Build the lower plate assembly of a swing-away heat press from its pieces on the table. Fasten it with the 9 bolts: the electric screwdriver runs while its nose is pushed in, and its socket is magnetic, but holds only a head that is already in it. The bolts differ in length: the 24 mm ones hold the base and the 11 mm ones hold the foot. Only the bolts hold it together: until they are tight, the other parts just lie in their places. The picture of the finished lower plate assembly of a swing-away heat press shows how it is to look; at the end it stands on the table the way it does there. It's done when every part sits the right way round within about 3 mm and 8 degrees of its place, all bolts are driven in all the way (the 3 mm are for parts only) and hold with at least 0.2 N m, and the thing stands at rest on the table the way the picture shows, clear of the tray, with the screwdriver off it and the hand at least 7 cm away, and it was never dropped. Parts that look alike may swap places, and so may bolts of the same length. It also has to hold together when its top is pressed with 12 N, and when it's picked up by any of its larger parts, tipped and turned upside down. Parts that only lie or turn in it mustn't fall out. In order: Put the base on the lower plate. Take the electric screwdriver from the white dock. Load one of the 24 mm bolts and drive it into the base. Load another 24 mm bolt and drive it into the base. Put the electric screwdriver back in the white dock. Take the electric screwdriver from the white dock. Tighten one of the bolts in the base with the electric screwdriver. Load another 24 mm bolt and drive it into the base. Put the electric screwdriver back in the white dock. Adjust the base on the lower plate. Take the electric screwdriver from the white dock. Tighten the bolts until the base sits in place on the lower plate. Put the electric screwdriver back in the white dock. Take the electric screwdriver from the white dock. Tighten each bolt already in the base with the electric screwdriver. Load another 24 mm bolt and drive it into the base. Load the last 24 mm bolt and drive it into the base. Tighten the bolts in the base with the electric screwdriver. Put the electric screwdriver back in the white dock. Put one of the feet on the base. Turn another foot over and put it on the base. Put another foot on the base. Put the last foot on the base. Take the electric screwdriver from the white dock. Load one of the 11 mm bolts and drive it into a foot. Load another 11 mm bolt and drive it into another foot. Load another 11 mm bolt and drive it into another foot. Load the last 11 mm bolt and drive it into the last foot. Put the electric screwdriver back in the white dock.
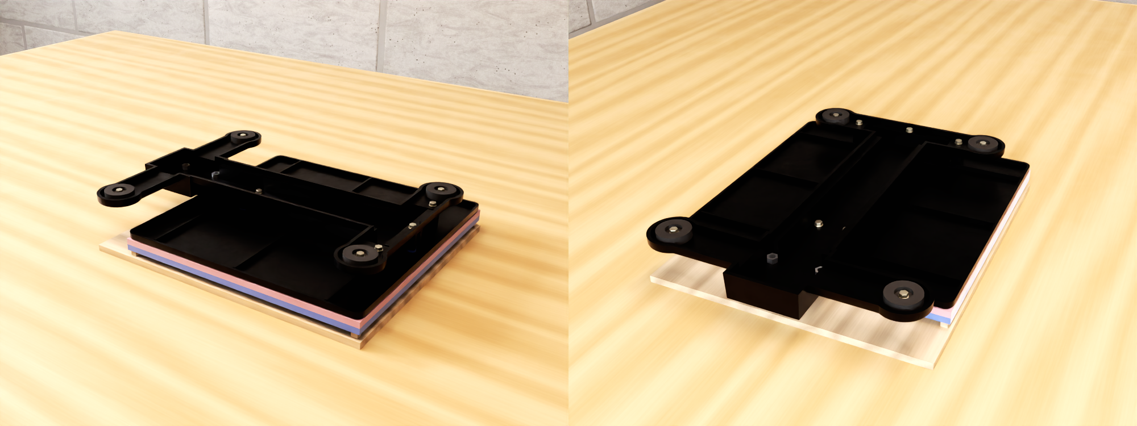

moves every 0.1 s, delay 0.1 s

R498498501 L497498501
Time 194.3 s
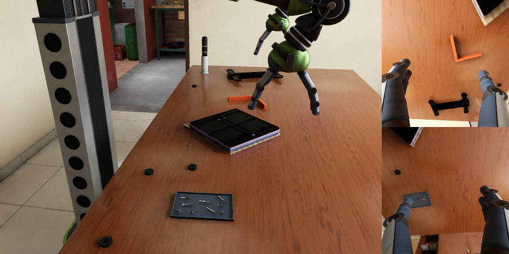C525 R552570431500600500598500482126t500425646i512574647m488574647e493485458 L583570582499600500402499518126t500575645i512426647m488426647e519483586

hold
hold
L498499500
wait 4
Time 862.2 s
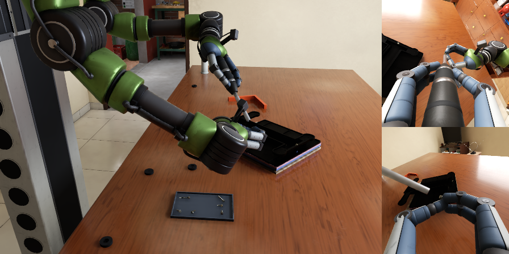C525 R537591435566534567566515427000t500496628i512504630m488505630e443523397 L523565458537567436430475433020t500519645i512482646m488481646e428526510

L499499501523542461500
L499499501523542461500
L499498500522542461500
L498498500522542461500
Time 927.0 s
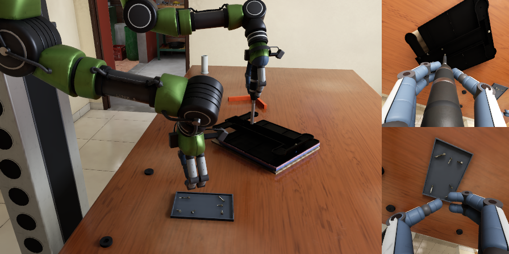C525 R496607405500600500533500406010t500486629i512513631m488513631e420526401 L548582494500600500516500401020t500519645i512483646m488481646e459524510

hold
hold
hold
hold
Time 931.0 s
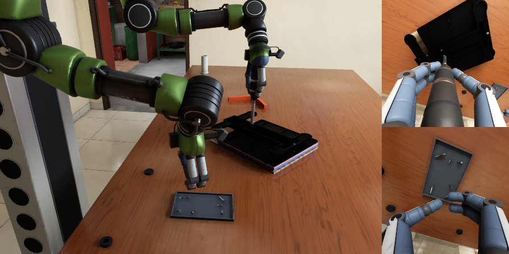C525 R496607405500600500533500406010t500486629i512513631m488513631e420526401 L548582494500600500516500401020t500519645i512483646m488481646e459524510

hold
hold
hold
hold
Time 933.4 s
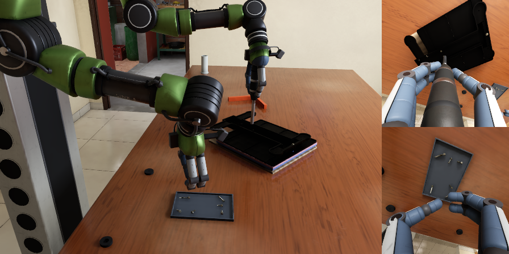C525 R496607405500600500533500406010t500486629i512513631m488513631e420526401 L548582494500600500516500401020t500519645i512483646m488481646e459524510

hold
hold
hold
hold
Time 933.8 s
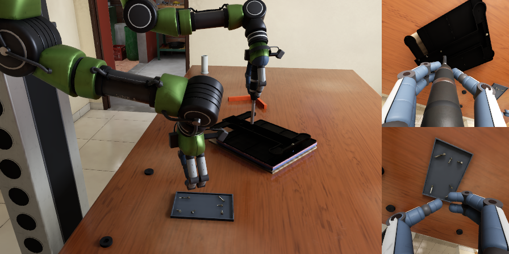C525 R496607405500600500533500406010t500486629i512513631m488513631e420526401 L548582494500600500516500401020t500519645i512483646m488481646e459524510

hold
hold
hold
hold
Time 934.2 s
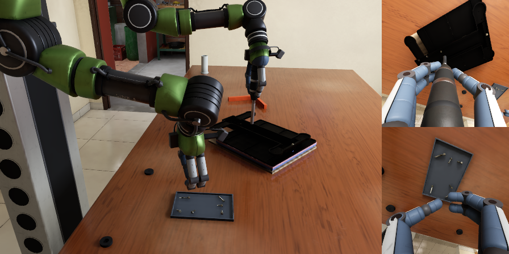C525 R496607405500600500533500406010t500486629i512513631m488513631e420526401 L548582494500600500516500401020t500519645i512483646m488481646e459524510

hold
hold
hold
hold
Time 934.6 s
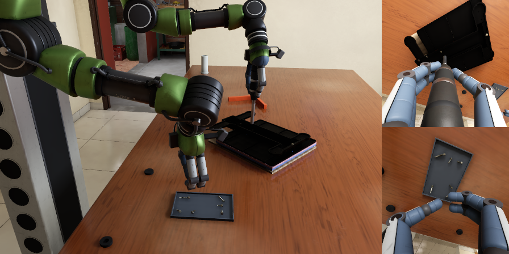C525 R496607405500600500533500406010t500486629i512513631m488513631e420526401 L548582494500600500516500401020t500519645i512483646m488481646e459524510

hold
hold
hold
hold
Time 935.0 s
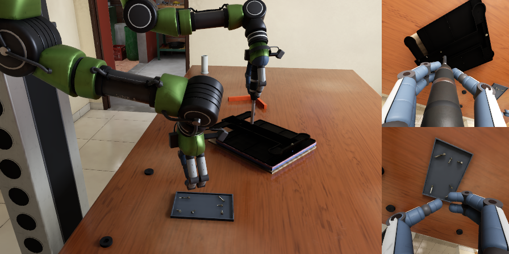C525 R496607405500600500533500406010t500486629i512513631m488513631e420526401 L548582494500600500516500401020t500519645i512483646m488481646e459524510

hold
Lt500469484
hold
hold
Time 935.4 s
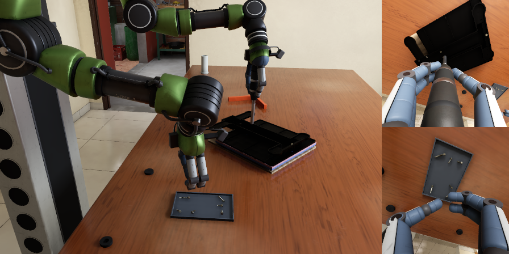C525 R496607405500600500533500406010t500486629i512513631m488513631e420526401 L548582494500600500516500401020t500519645i512483646m488481646e459524510

hold
hold
hold
hold
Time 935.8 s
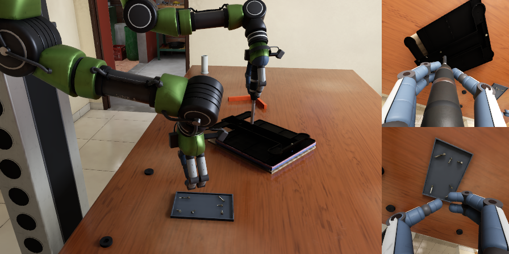C525 R496607405500600500533500406010t500486629i512513631m488513631e420526401 L548582494500600500516500401020t500519645i512483646m488481646e459524510

hold
hold
hold
hold
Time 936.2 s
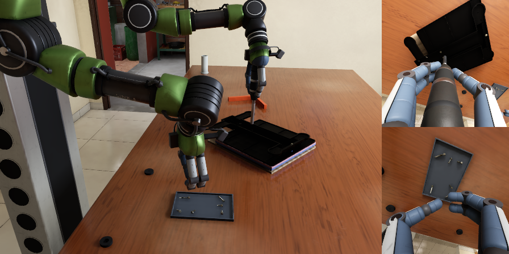C525 R496607405500600500533500406010t500486629i512513631m488513631e420526401 L548582494500600500516500401020t500519645i512483646m488481646e459524510

hold
hold
hold
hold
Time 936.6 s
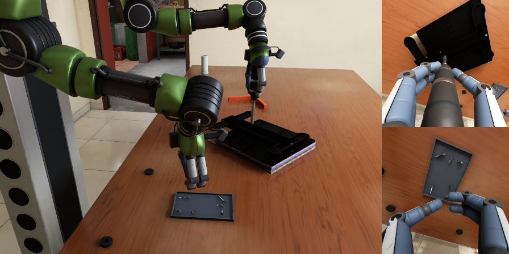C525 R496607405500600500533500406010t500486629i512513631m488513631e420526401 L548582494500600500516500401020t500519645i512483646m488481646e459524510

hold
hold
hold
hold
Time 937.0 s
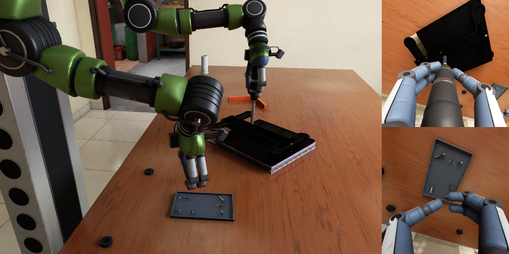C525 R496607405500600500533500406010t500486629i512513631m488513631e420526401 L548582494500600500516500401020t500519645i512483646m488481646e459524510

hold
hold
hold
hold
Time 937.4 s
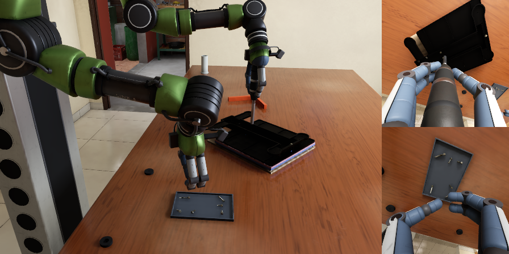C525 R496607405500600500533500406010t500486629i512513631m488513631e420526401 L548582494500600500516500401020t500519645i512483646m488481646e459524510

hold
hold
hold
hold
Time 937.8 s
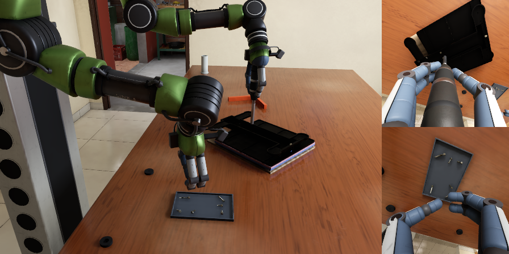C525 R496607405500600500533500406010t500486629i512513631m488513631e420526401 L548582494500600500516500401020t500519645i512483646m488481646e459524510

hold
hold
hold
hold
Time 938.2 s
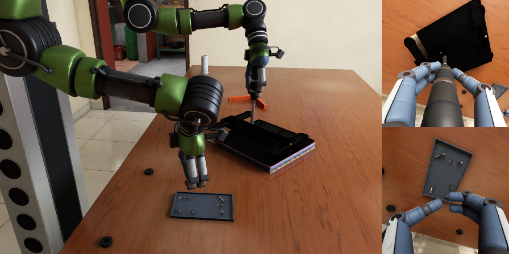C525 R496607405500600500533500406010t500486629i512513631m488513631e420526401 L548582494500600500516500401020t500519645i512483646m488481646e459524510

hold
hold
hold
hold
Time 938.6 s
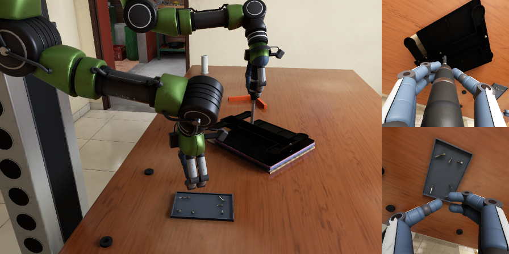C525 R496607405500600500533500406010t500486629i512513631m488513631e420526401 L548582494500600500516500401020t500519645i512483646m488481646e459524510

hold
hold
hold
hold
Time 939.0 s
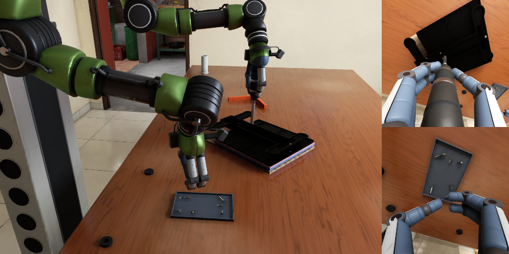C525 R496607405500600500533500406010t500486629i512513631m488513631e420526401 L548582494500600500516500401020t500519645i512483646m488481646e459524510

hold
hold
hold
hold
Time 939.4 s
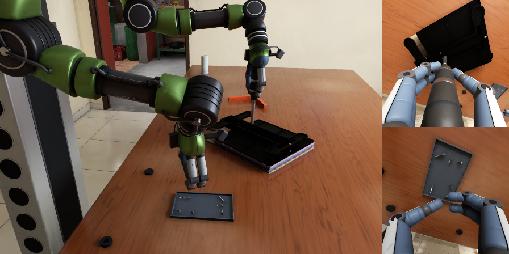C525 R496607405500600500533500406010t500486629i512513631m488513631e420526401 L548582494500600500516500401020t500519645i512483646m488481646e459524510

hold
hold
hold
hold
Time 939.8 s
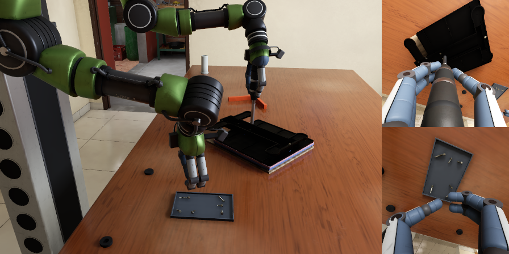C525 R496607405500600500533500406010t500486629i512513631m488513631e420526401 L548582494500600500516500401020t500519645i512483646m488481646e459524510

hold
hold
hold
hold
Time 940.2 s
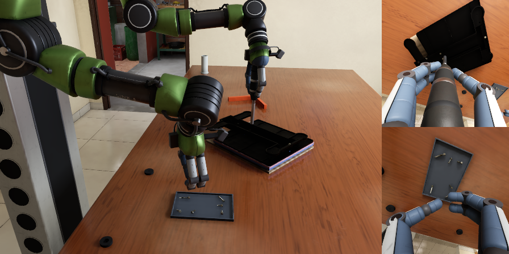C525 R496607405500600500533500406010t500486629i512513631m488513631e420526401 L548582494500600500516500401020t500519645i512483646m488481646e459524510

hold
hold
hold
hold
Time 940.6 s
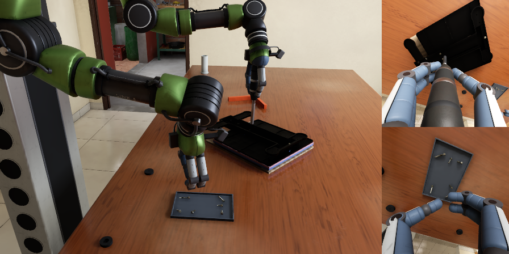C525 R496607405500600500533500406010t500486629i512513631m488513631e420526401 L548582494500600500516500401020t500519645i512483646m488481646e459524510

hold
hold
hold
hold
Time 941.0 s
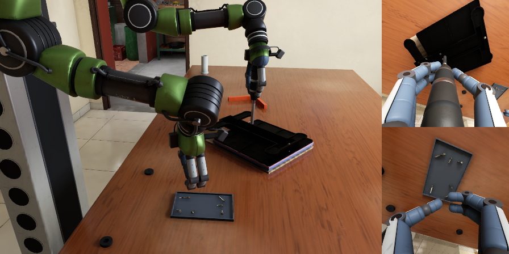C525 R496607405500600500533500406010t500486629i512513631m488513631e420526401 L548582494500600500516500401020t500519645i512483646m488481646e459524510

hold
hold
hold
hold
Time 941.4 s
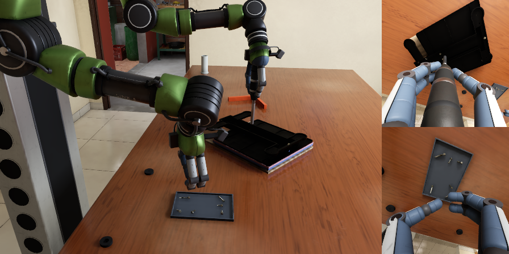C525 R496607405500600500533500406010t500486629i512513631m488513631e420526401 L548582494500600500516500401020t500519645i512483646m488481646e459524510

hold
hold
hold
hold
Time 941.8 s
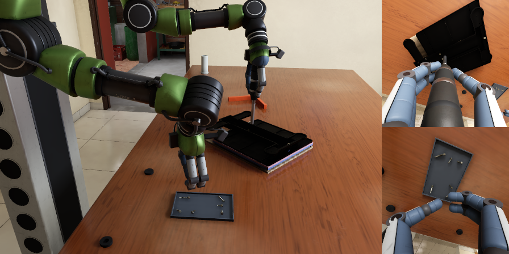C525 R496607405500600500533500406010t500486629i512513631m488513631e420526401 L548582494500600500516500401020t500519645i512483646m488481646e459524510

hold
hold
hold
hold
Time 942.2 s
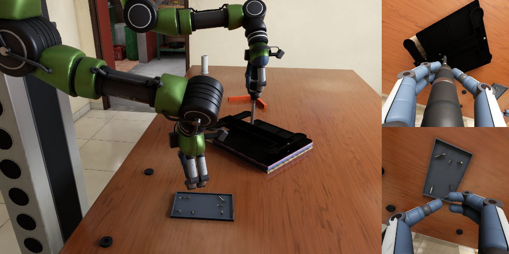C525 R496607405500600500533500406010t500486629i512513631m488513631e420526401 L548582494500600500516500401020t500519645i512483646m488481646e459524510

hold
hold
hold
hold
